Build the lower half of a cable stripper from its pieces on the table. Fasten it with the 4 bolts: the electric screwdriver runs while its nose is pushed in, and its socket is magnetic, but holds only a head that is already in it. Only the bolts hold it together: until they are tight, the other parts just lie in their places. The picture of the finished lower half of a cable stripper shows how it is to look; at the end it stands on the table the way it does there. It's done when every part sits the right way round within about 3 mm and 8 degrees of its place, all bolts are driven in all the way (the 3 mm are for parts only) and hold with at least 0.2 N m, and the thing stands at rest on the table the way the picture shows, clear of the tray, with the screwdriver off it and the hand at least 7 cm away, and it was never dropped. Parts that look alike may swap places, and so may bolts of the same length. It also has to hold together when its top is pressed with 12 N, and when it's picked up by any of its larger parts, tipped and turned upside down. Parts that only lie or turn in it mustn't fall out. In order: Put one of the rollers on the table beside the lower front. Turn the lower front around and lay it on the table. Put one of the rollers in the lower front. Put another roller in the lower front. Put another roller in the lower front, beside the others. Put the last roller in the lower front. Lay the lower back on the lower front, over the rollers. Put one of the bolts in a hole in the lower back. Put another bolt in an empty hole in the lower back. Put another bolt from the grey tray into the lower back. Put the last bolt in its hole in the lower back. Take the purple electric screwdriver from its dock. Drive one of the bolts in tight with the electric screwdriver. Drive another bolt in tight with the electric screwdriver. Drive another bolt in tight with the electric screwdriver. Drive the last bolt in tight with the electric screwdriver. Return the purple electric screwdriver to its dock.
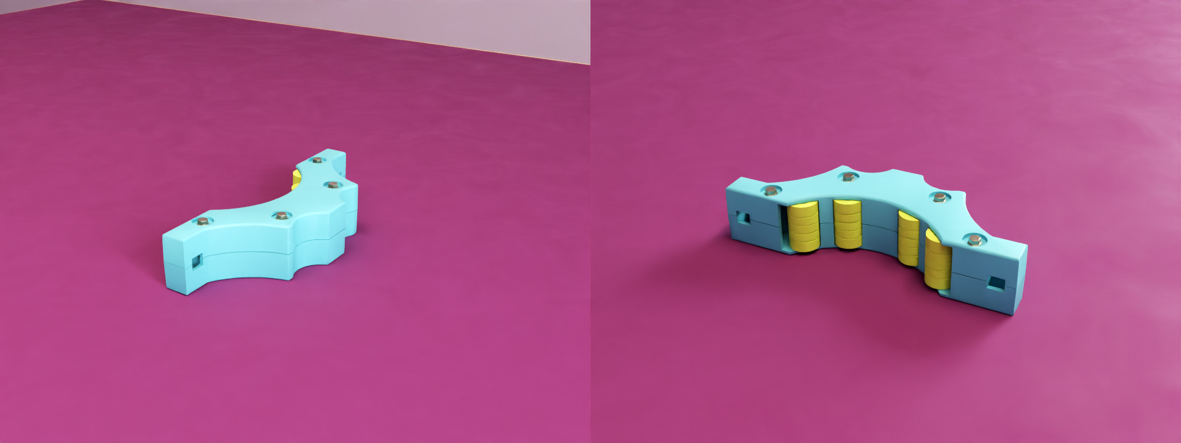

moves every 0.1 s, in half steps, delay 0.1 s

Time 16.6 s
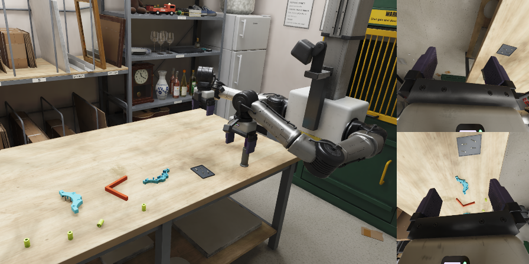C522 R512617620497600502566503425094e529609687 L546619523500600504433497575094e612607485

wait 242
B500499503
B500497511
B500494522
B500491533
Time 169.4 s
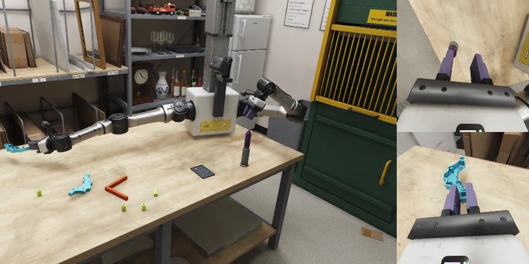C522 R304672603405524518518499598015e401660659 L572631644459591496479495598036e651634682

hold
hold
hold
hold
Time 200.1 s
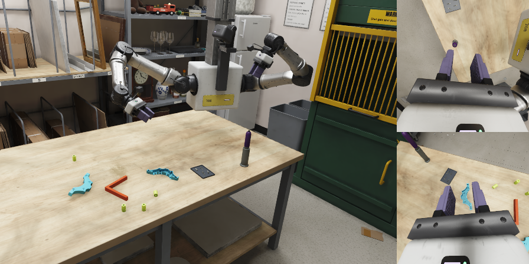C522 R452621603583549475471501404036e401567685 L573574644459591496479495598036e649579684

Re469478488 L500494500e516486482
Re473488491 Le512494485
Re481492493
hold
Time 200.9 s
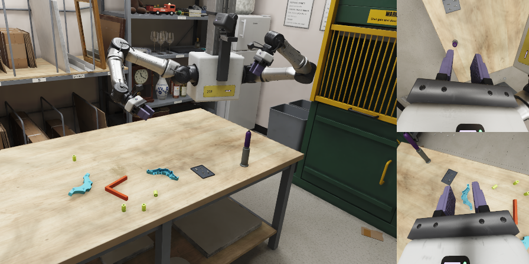C522 R452620603583549475470501404036e397563683 L573573644459591496479495598036e651575682

B527509476
B538515467
B547519459
B554522453
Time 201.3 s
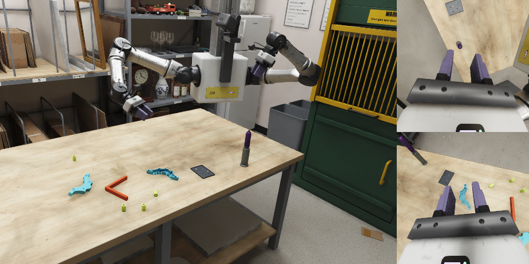C522 R450619600582549469464501407036e401563684 L573572633459591499485495599036e655575666

R501498496 B556526450
B556529449
B553530450
B547530454
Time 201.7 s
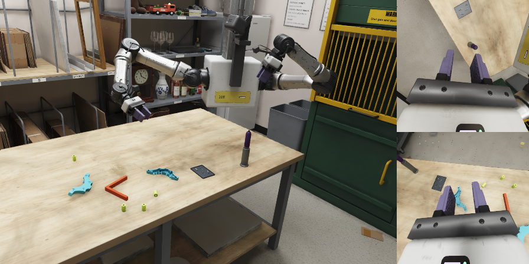C522 R450619594576549458451501413036e412563684 L576572608460591505500495600036e661575630

B539527460
B531522468
B521515478
B510508489
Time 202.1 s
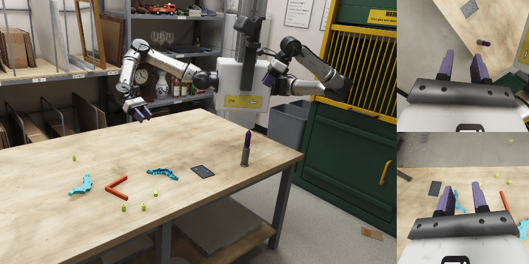C522 R451619592570549448440501420036e424563686 L578572590461591510512495599036e664575601

hold
hold
hold
hold
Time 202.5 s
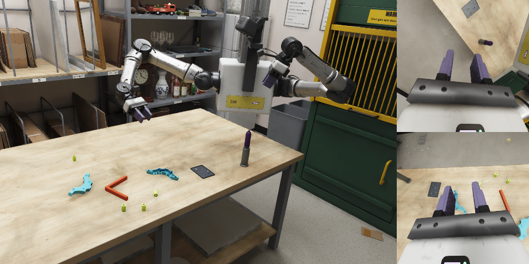C522 R450619592569549447439501421036e426563686 L578572588461591511514495599036e664575597

hold
hold
hold
hold
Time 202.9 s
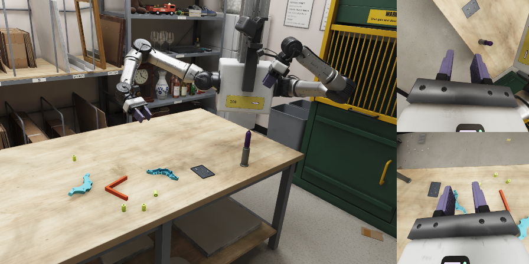C522 R450619592569549447439501421036e426563686 L578572588461591510514495599036e664575597

hold
hold
R498504500500498502505
R493512495497494506500
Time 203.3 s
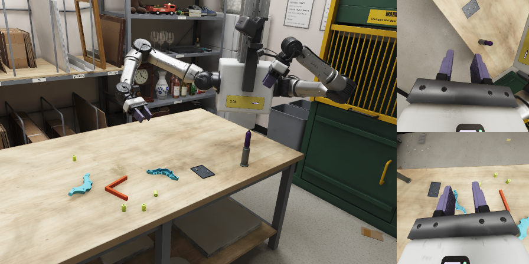C522 R450619592569549447439501421036e426563686 L578572588461591510514495599036e665575597

R485526488493488509500
R480544481488482517500
R477564473485476522500
R477576463485468526497
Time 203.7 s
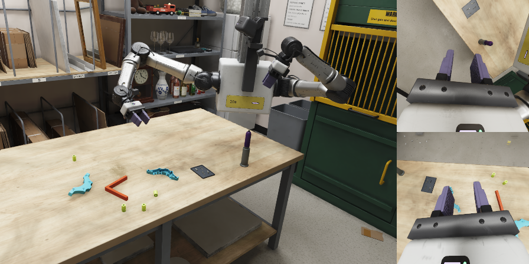C522 R447625590570552451446492416041e424568683 L578572588461591510514495599036e664575597

R477586457484466528500
R483590456486468528500
R487590456488470529500
R494588449492472529500e516672452
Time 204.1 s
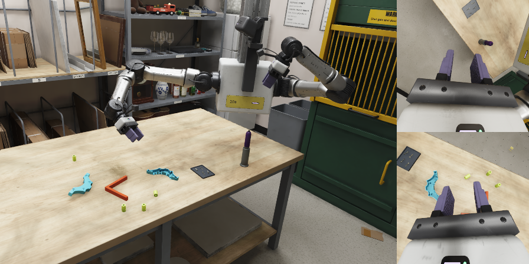C522 R442644581570561461472474408038e420592673 L577572588461591510514495599036e664575597

R504582438496472532500
R513576429498468534500
R517574428497468536500
R524568426499468538500
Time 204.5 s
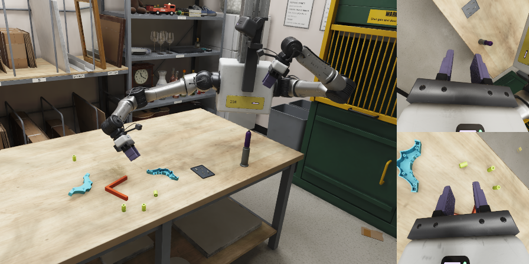C522 R442663570562574474500467406038e426624659 L578572588461591510514495599036e664575597

R528560425503466541500
R532548421505464543500
R536534420504464545500
R539518418506466547500
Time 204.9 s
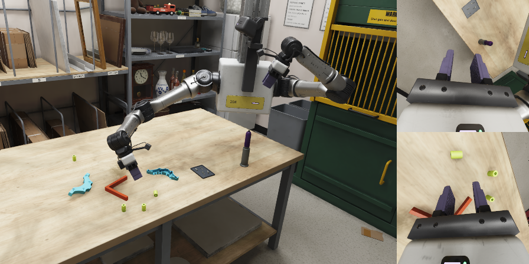C522 R447677553543590489533473409038e439633636 L578572588461591510514495599036e664575597

R537504418508468549500
R534498424506472545500
R528500435503478539500
R520512456502484529500
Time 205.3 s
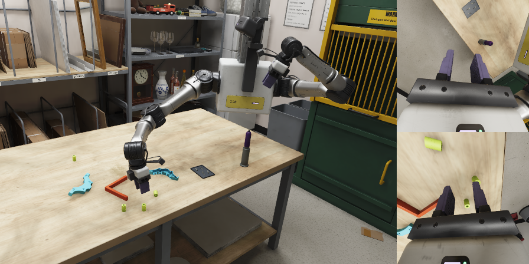C522 R455679536512599501559494420038e455629614 L578572588461591510514495599036e664575597

R513520475502490518500
R505520489
R501516496
R498510498
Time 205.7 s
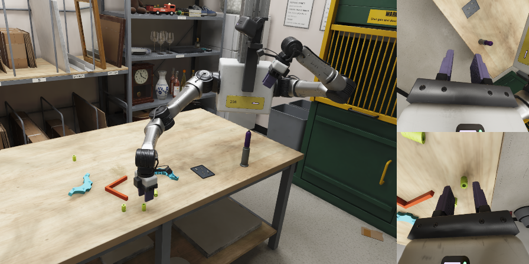C522 R458683530497600503566504425038e465628606 L578572588461591510514495599036e664575597

hold
hold
hold
hold
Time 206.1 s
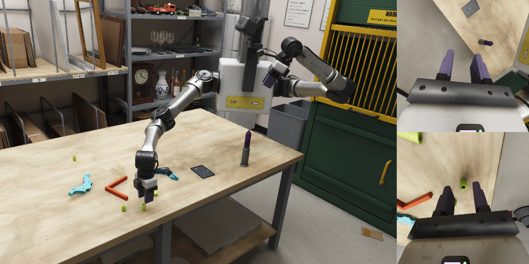C522 R458684530497600502566504425038e466628606 L578572588461591510514495599036e664575597

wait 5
R500506500
R500512500
R502520500
R502526500
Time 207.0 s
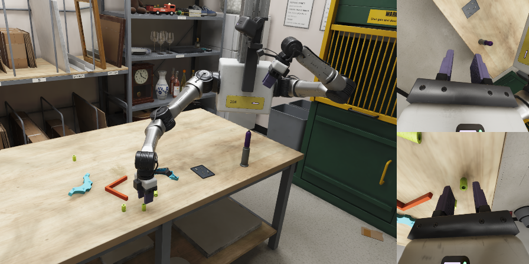C522 R458685530497600502566504425038e466629606 L578572588461591510514495599036e664575597

R502528498
R502526498498500502490
R500518498
R498510502500500500500
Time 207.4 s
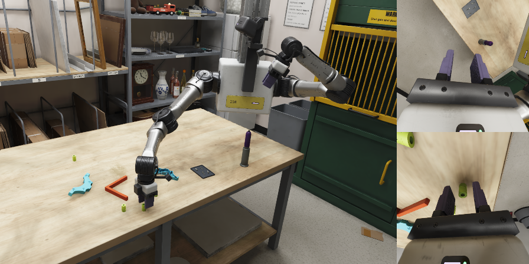C522 R458691529497600502566503425038e469630605 L578572588461591510514495599036e664575597

hold
hold
R502500498500500500472
hold
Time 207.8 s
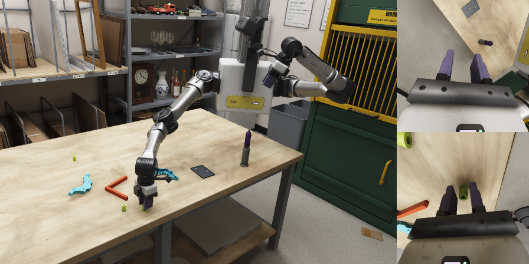C522 R458692530497600502566503425028e470631605 L578572588461591510514495599036e664575597

R500500500
hold
hold
hold
hold
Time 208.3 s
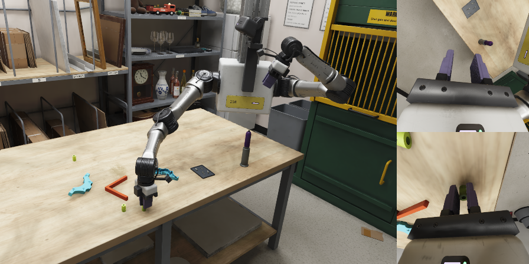C522 R458692530497600502566503425017e470631604 L578572588461591510514495599036e664575597

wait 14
R500496500
R500488500
R500474502
R501460506500502500500
R501454520498508498500
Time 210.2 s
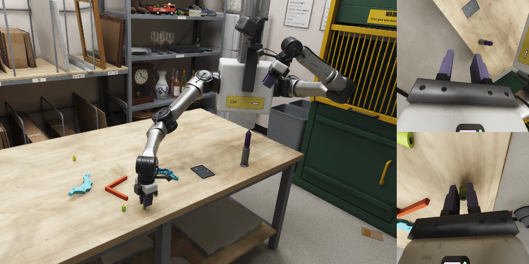C522 R458690530497600502566503425017e468630605 L578572588461591510514495599036e664575597

R503458541497516496500
R506468565493524495500
R509478586491530495500
R512486598489534493500
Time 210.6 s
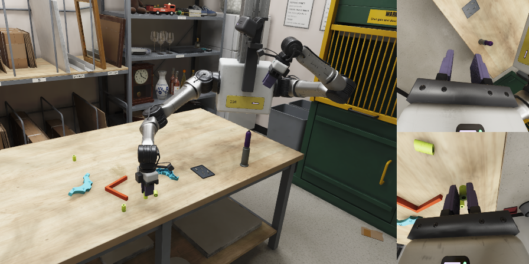C522 R460681538498600498557500418017e453630617 L578572588461591510514495599036e664575597

R513492602489538493500
R513494604489540495500e432494604
R511496604487540494500
R511498604486540496500
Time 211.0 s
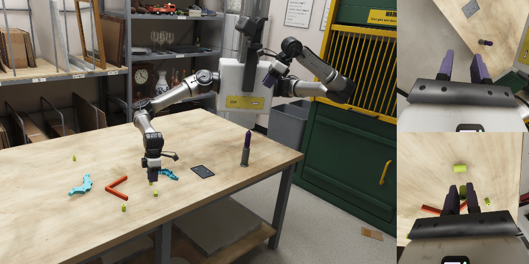C522 R463679560500599489532490406017e436630639 L578572588461591510514495599036e664575597

R511500602486540498500
R513502601486542498500
R517504603486542498500
R515510601488538500500
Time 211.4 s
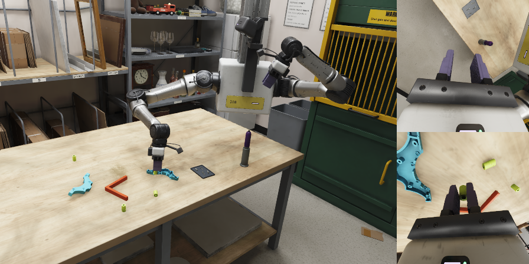C522 R467679581496598479503479402017e425621659 L578572588461591510514495599036e664575597

R511518590490532501500
R507524571492526501500
R506530549494518501500
R504532529498510502500
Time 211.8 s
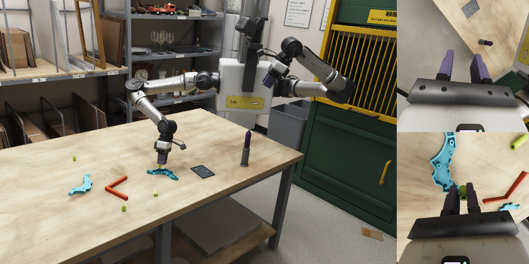C522 R470683600489595472479470407017e421612669 L578572588461591510514495599036e664575597

R501528510
R500520502500502500500
hold
hold
